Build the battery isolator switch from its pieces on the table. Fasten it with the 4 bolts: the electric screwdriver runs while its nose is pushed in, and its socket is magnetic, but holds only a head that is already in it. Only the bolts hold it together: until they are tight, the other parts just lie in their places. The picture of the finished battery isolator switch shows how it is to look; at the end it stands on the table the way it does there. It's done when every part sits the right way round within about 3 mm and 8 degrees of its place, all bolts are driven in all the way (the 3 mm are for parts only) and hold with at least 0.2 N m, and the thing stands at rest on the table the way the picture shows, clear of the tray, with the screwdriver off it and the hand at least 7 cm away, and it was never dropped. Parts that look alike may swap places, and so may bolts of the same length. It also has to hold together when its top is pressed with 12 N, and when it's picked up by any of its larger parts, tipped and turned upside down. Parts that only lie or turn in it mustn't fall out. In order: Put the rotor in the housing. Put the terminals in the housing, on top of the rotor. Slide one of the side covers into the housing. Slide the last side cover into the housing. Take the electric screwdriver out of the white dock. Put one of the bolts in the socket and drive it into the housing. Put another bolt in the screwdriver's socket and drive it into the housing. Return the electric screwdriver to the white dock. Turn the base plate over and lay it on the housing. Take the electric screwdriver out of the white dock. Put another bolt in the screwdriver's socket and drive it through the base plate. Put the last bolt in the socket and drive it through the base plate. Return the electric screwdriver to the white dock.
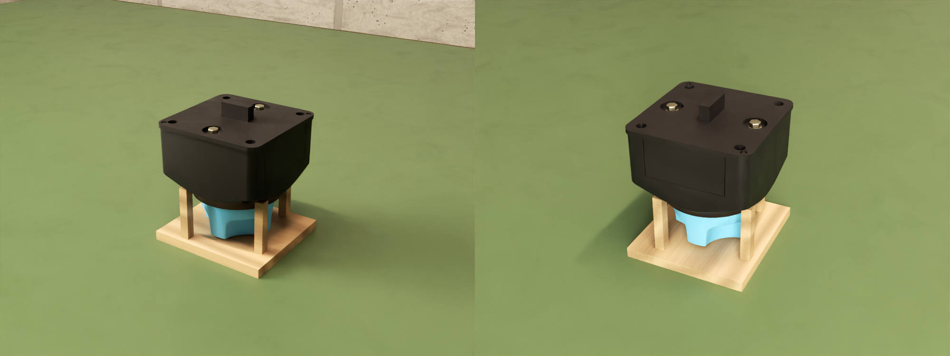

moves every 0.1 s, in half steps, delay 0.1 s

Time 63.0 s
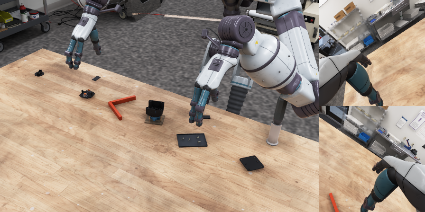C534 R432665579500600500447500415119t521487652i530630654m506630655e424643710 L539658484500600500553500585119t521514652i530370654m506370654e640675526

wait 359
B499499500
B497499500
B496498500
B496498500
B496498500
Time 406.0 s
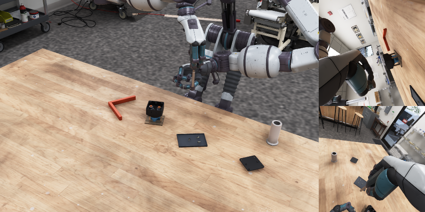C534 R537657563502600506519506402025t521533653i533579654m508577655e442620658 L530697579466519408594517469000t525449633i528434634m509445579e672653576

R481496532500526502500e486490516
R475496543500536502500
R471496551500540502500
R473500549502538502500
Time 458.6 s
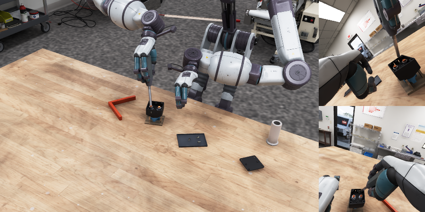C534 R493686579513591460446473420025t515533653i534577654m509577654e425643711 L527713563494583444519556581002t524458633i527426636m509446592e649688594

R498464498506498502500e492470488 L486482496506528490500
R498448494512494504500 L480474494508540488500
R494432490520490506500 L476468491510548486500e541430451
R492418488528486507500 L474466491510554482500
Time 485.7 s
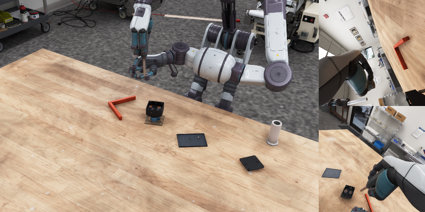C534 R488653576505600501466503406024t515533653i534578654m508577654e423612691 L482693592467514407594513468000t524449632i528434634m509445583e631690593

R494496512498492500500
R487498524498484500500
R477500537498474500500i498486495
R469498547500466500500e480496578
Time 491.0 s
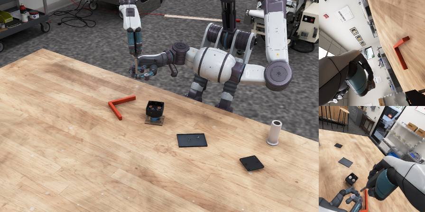C534 R479659591505600501505501400024t515533653i534578654m508577654e417614716 L482693592467514407594513468000t524449633i528434634m509445583e631689593

R502498502 Li500502500
R502500504500502500500
R504504506
R504508508
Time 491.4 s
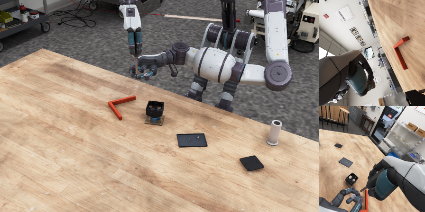C534 R480659591505600501504501400024t515533653i534578654m508577654e417614716 L482693592467514407594513468000t524449633i528434635m509445583e631689593

R506508510500502500500e498498504 Lt501496498
R504508506
R502504502 Li500502499
R500502500
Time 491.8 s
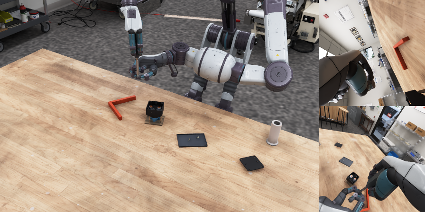C534 R481661593505600501503501400024t515533653i534578654m508577654e417615717 L482694592467514407594513468000t524449633i528434635m509445583e631690593

hold
R500502500
hold
hold
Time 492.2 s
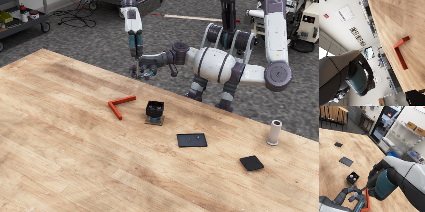C534 R481662593505600501503501400024t515533653i534578654m508577654e417615717 L482693592467514407594513468000t524449633i528434635m509445583e631690593

hold
R502498500
hold
hold
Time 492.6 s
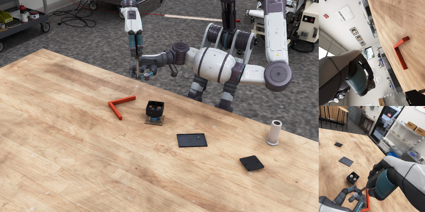C534 R481662593505600501503501400024t515533653i534578654m508577654e417615717 L482693592467514407594513468000t524449633i528434635m509445583e631690593

R500498502
hold
R498500502
hold
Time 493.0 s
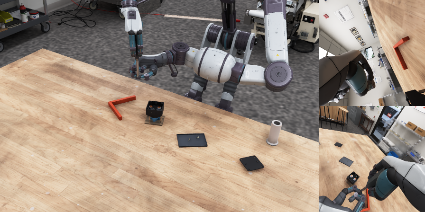C534 R481662593505600501503501400024t515533653i534578654m508577654e417615717 L482693592467514407594513468000t524449633i528434635m509445583e631690593

R498498500500498500500 L500498500
R498498498500492500500 Lt501496498
R500498498500486500500
R500500498500484500500
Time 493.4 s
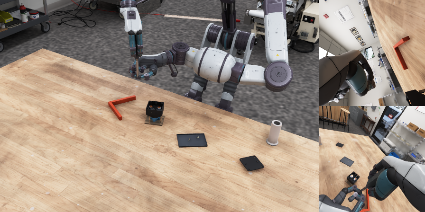C534 R480662593505600501507501400024t515533653i534578654m508577654e417615717 L482693592467514407594513468000t524449633i528434635m509445583e631690593

R502500500500488500500
R502498500500502500500
R502498502500516500500
R502498502502524500500
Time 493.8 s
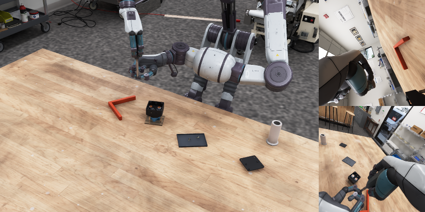C534 R480662593505600501510501401024t515533653i534578654m508577654e417616718 L482693592467514407594513468000t524449633i528434635m509445583e631690593

R500500502502526500500e500496492
R500500502500524500500
R498500502500514502500
R500498502500498502500
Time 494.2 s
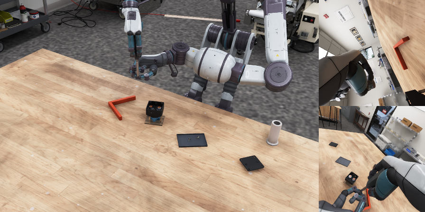C534 R481663593505600501495501400024t515533653i534578654m508577654e417616717 L482693592467514407594513468000t525449633i528434635m509445583e631690593

R500498500502486500500
R500498500500484500500
R500498500500488500500
hold
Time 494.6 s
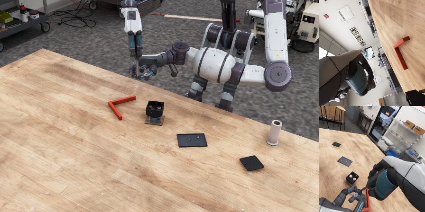C534 R480663593505600501500501400024t515533653i534578654m508577654e417616717 L482693592467514407594513468000t525449633i528434635m509445583e631690593

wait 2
Rt506532490
R500498500
hold
R500498500500498500500
R500494500
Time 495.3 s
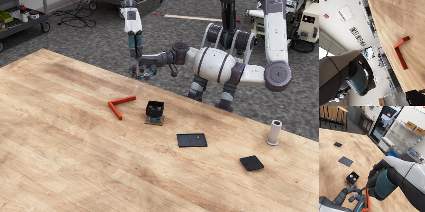C534 R480663593505600501502501400024t515533653i534578654m508577654e417616717 L482693592467514407594513468000t525449633i528434635m509445583e631690593

R500492500
R502486500i497485495
R500484500
R498482498502500500500
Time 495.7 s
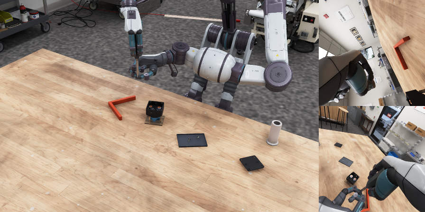C534 R481662593505600501503501400024t515533653i534578654m508577654e417615717 L482693592467514407594513468000t524449633i528434635m509445583e631690593

R496484496 L500502500t500497498i500503499
R496486492 Lt500496498m500500499
R500502502 L500500500i501504498m500500498
Lm500499497
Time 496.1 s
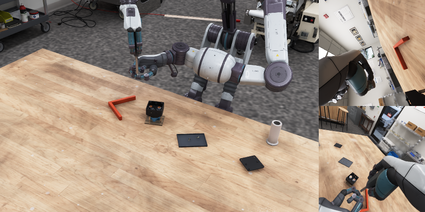C534 R480659592505600502503501400024t515533653i534578654m508577654e417614716 L482693592467514407594513468000t524449633i528435635m509445583e631690593

hold
Lm500499498
hold
hold
hold
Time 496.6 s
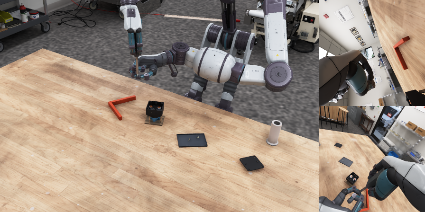C534 R480660593505600502503501400024t515533653i534578654m508577654e417615717 L482693592467514407594513468000t524449633i528435635m509444579e631690593

hold
hold
hold
hold
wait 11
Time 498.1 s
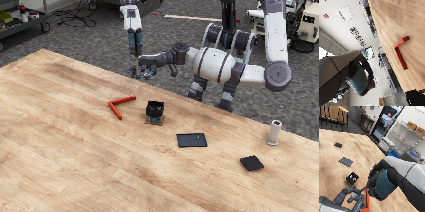C534 R480660593505600502503501400024t515533653i534578654m508577654e417615717 L482693592467514407594513468000t524449633i528435635m509444579e631690593

hold
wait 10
R502494500
R502488498
R506486492500504500500 L502498504
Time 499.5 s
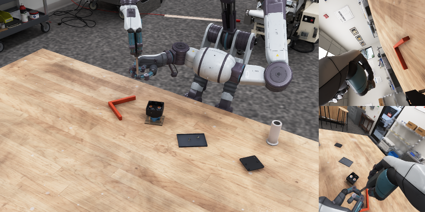C534 R480660592505600502503501400024t515533653i534578654m508577654e417615717 L482693592467514407594513468000t524449633i528435635m509444579e631690593

R512490482500510500500 L504498508
R525500465500520502500 L506498516
R537512449500528504500 L509498524
R551526435500536504500e526514395 L515502532502496496500t500497498i500502499m500501501
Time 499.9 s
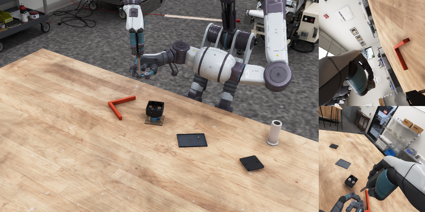C534 R482658589505600501496501400024t515533653i534578654m508577654e418615711 L482693593467514407594513468000t524449633i528435635m509444579e631691594

R558536427500542504500 L523510538504490492500t500502499i499497500m500501506
R562542423500544504500 L531520541506484488500t500508500i499492501m500500507e485526528
R560546423500544504500 L537532543510478482500t500509501i499491501m499502510
R551546435500538504500e554524391 L539534537510474480500t500507501m499501509
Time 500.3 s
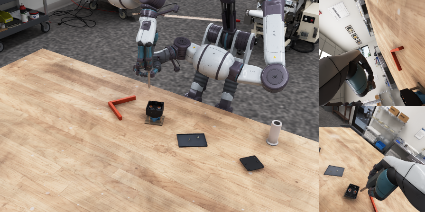C534 R493666574504600501468502405024t515533653i534578654m508577654e425619688 L487695600473518405596509474000t524451633i528432635m509445584e630695598

R541546451500528504500 L535538533510474478500
R525542469500518504500 L527530523508478482500
R512540486500510502500 L518520518506484488500
R502532496 L510512510504490494500
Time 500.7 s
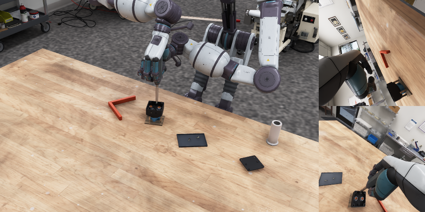C534 R502676563502600502448502415024t515533653i534578654m508577654e434625670 L496703607493527404600496492001t524458634i527426635m508446593e625702606

R502524500
R500512500
R500504500
hold
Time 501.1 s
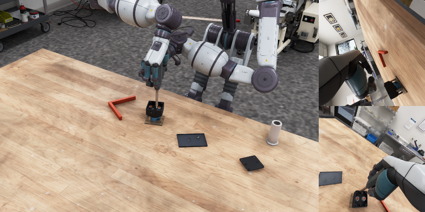C534 R502681563502600501447502415024t515533653i534578654m508577654e435628670 L496705608496528404600494495001t524458634i527426635m508446593e624703609

hold
hold
hold
hold
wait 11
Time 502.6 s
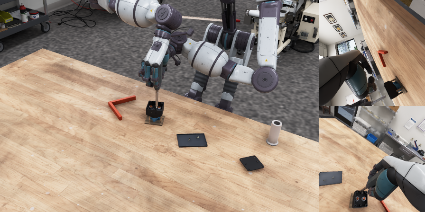C534 R502681563502600501447502415024t515533653i534578654m508577654e435628670 L496705608497528404600494495001t524458634i527426635m508446593e624703609

hold
hold
hold
Rm500484493
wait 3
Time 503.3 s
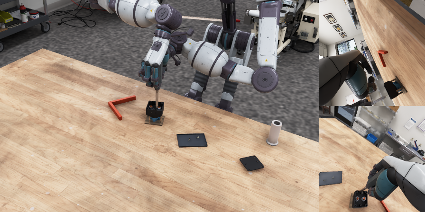C534 R502681563502600501447502415024t515533653i535578654m509577655e435628670 L496705608497528404600494495001t524458634i527426635m508446593e624703609

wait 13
Rt506532490
hold
hold
hold
hold
hold
hold
hold
hold
hold
hold
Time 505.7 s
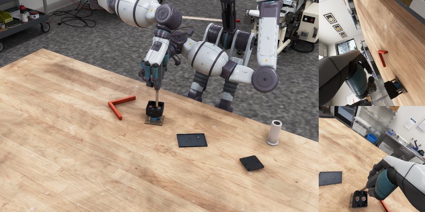C534 R502681563502600501447502415024t515533653i535578654m509577655e435628670 L496705608497528404600494495001t524458634i527426635m508446593e624703609

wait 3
Rt507532490
hold
hold
Rt506532490
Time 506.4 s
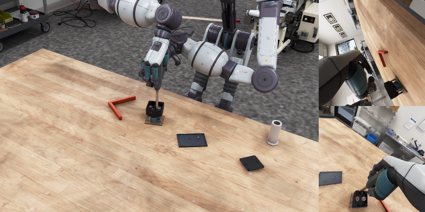C534 R502681563502600501447502415024t516533653i535578654m509577655e435628670 L496705608497528404600494495001t524458634i527426635m508446593e624703609

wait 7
R500502502
R498506504498500500500
R498510504e498500506
R498512504
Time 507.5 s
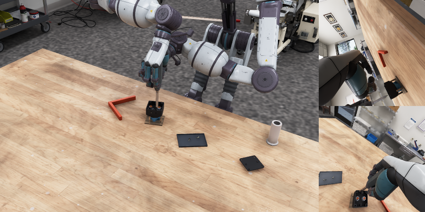C534 R502682563502600501447502415024t516533653i535578654m509577655e435629670 L497705608497528404600494495001t524458634i527426635m508446593e624703609

R500512500
R500512500
R500504500
R500502500
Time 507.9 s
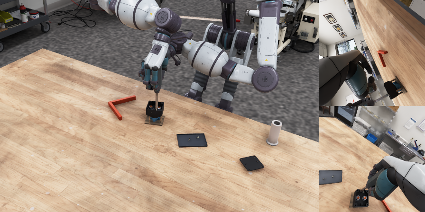C534 R502685563502600501447501415024t516533653i535578654m509577655e435630671 L497705608497528404600494495001t524458634i527426635m508446593e624703609

R500500502
hold
Rt505532490
hold
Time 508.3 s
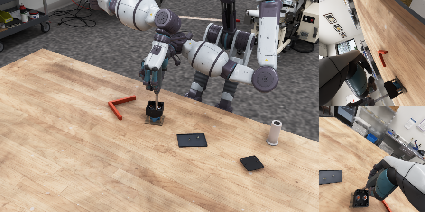C534 R501686564502600501447501415024t516533653i535578654m509577655e435630671 L496705608497528404600494495001t524458634i527426635m508446593e624703609

hold
hold
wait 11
Rt506532490
hold
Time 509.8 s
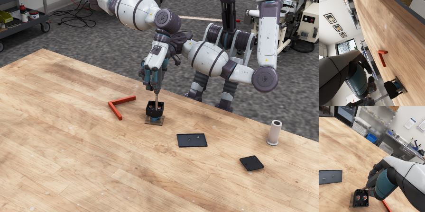C534 R501686564502600501447501415024t516533653i535578654m509577655e435630671 L496705608497528404600494495001t524458634i527426635m508446593e624703609

hold
hold
hold
hold
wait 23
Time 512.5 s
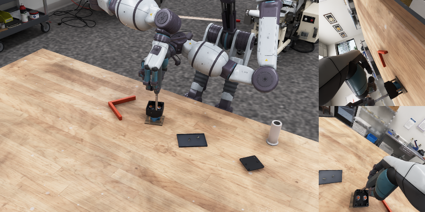C534 R501686564502600501447501415024t516533653i535578654m509577655e435630671 L496705608497528404600494495001t524458634i527426635m508446593e624703609

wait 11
R500498500
R500500500
R500502500
R500504500
R500504502
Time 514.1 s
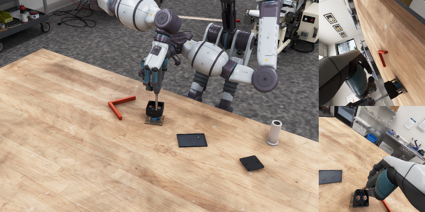C534 R501686564502600501447501415024t516533653i535578654m509577655e435630671 L496705608497528404600494495001t524458634i527426635m508446593e624703609

R500504502
R498504500
R498504500
hold
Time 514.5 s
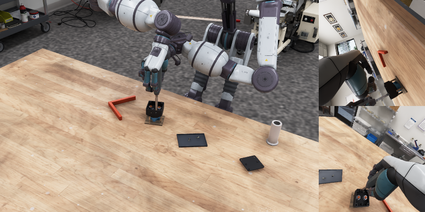C534 R501687564502600501447501415024t516533653i535578654m509577655e435631672 L496705608497528404600494495001t524458634i527426635m508446593e624703609

R500500502
hold
hold
hold
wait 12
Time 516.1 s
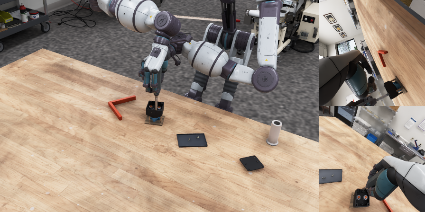C534 R501688564502600500447501415024t516533653i535578654m509577655e435632672 L496705608497528404600494495001t524458634i527426635m508446593e624703609

hold
hold
hold
hold
hold
hold
hold
hold
hold
hold
Rt505532490
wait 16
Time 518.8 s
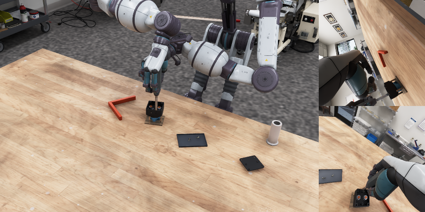C534 R501688564502600500447501415024t516533653i535578654m509577655e435632672 L496705608497528404600494495001t524458634i527426635m508446593e624703609

hold
hold
hold
hold
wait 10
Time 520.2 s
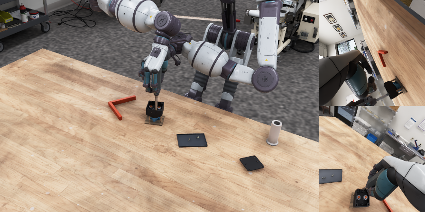C534 R501688564502600500447501415024t516533653i535578654m509577655e435632672 L496705608497528404600494495001t524458634i527426635m508446593e624703609

hold
hold
hold
R502502500
R502508500
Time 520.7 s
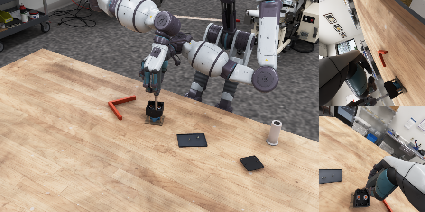C534 R501688564502600500447501415024t516533653i535578654m509577655e435632672 L496705608497528404600494495001t524458634i527426635m508446593e624703609

R502514500
R500516502
R500520502t506532490e500504500
R498518502
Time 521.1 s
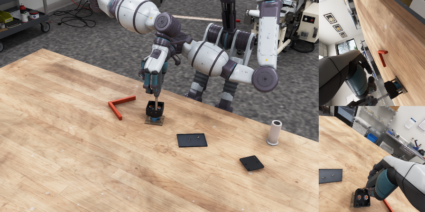C534 R501690564501600500447501415024t516533653i535578654m509577654e436633672 L497704608497528404600494495001t524458634i527426635m508446593e624703609

hold
R498518500
hold
R500520500
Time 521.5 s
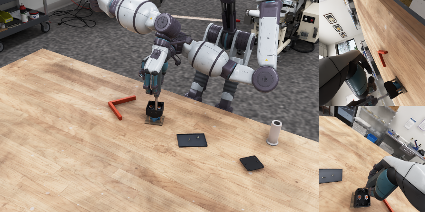C534 R501690564501600500447501415024t516533653i535578654m509577654e435632672 L497704608496528404600494495001t524458634i527426635m508446593e624703609

R500522500
R500524502t509533489i497486495
hold
R500526502
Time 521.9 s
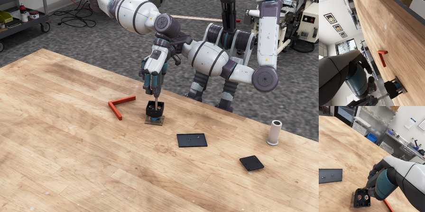C534 R501690564501600500447501415024t515533653i535577654m509577654e436632672 L497704608496528404600494495001t524458634i527426635m508446593e624703609

R500528500
hold
R498530500
hold
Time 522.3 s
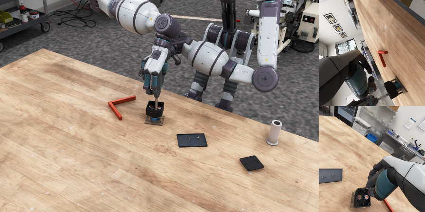C534 R501691564501600500447501415024t516533653i535578654m509577654e436633672 L497704609496528404600494495001t524458634i527426635m508446593e624703609

R500532500
R500532500
R500534502
hold
